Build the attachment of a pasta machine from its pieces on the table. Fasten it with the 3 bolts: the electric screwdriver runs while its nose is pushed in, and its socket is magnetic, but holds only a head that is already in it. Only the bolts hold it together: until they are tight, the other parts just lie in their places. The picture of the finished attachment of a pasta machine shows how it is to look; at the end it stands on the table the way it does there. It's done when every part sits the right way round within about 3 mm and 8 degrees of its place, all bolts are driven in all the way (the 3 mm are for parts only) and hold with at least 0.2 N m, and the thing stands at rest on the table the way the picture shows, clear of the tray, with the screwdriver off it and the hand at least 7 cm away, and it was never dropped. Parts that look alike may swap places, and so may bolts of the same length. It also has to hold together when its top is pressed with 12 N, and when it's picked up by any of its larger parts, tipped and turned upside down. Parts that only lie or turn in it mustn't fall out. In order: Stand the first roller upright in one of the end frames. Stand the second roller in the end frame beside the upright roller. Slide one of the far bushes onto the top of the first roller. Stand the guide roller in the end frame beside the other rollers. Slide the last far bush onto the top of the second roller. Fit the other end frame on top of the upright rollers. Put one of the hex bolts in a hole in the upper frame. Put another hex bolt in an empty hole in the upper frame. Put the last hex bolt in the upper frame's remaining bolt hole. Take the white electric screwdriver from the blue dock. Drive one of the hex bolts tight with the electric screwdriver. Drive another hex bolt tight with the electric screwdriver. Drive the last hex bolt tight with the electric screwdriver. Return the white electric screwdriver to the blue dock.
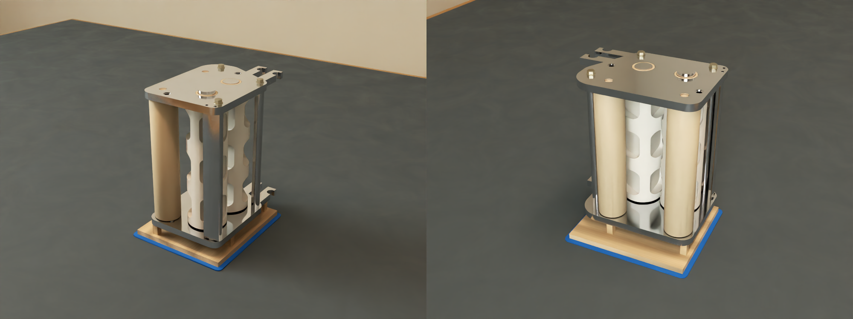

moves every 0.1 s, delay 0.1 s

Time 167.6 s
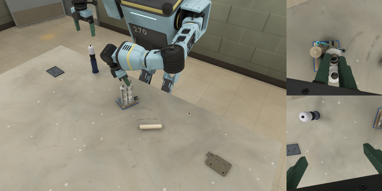C542 R419628515500600500582500443110e403548587 L479678466535593512532499405017e531616432

L503500502499500503500
L502500501497500509500
L501501499495500514500
L501501499495500516500
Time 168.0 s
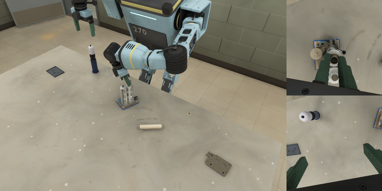C542 R419628515500600500582500443110e403548587 L480678467527596508532499405017e534616431

L501501500495500516500e521495492
L500502500495500516500
L499502500496500513500
L499501500498500507500
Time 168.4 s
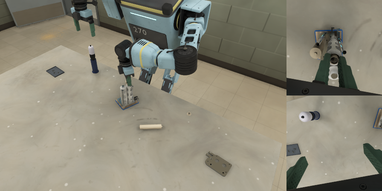C542 R419628515500600500582500443110e403549587 L480679466504600501532500405017e544615427

L499503500
L499505500
L500506500
L500504500
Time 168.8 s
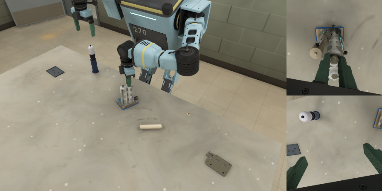C542 R419628515500600500582500443110e403549587 L479680467500600500532500405017e546616427

L500500500
hold
hold
hold
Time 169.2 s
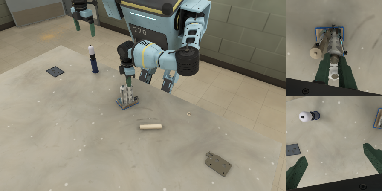C542 R419628515500600500582500443110e403549587 L479680467500600500532500405017e546616427

hold
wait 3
L500500500500500500515
L500500500500500500508
hold
